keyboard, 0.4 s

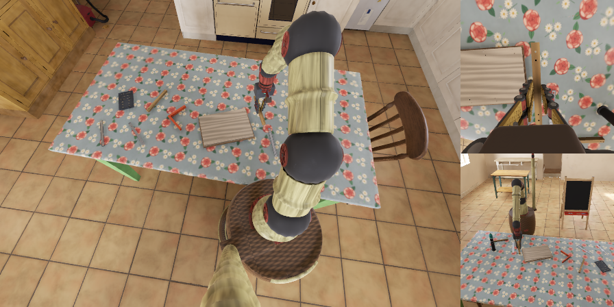R 168 823 643, 0 100 1, 98 -1 19, 16. Base. Camera 1723, 0 92 40, 100 0 0

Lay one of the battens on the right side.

> a61 f42 s9 q1 x16
